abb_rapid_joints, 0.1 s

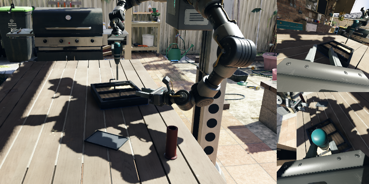R joints 80 42 -111 118 -21 -1 -115, 424 -66 231, 0 77 -64, 100 -1 0, 36. L joints -21 59 -55 101 45 32 -140, 312 323 131, 81 -58 -2, -58 -81 1, 40. Torso joints 846. Base. Camera 407 1458 543, -7 -94 -34, -100 7 2
T_ROB_R: MoveAbsJ [79.7,42.0,-111.4,118.2,-20.5,-1.3,-115.2], vmax, fine, tool0;
T_ROB_R: g_MoveTo 36.1;
T_ROB_L: MoveAbsJ [-21.2,59.1,-55.5,101.3,44.7,32.2,-139.9], vmax, fine, tool0;
T_ROB_L: g_MoveTo 40.5;
Set_torso [846.4];
Set_base [0.0,0.0,0.0];

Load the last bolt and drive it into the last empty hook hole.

T_ROB_R: MoveAbsJ [79.7,42.1,-111.4,118.3,-20.5,-1.4,-115.2], vmax, fine, tool0;
T_ROB_R: g_MoveTo 26.5;
T_ROB_L: MoveAbsJ [-21.2,59.1,-55.5,101.3,44.8,32.2,-139.9], vmax, fine, tool0;
Set_base [0.0,0.1,0.0];
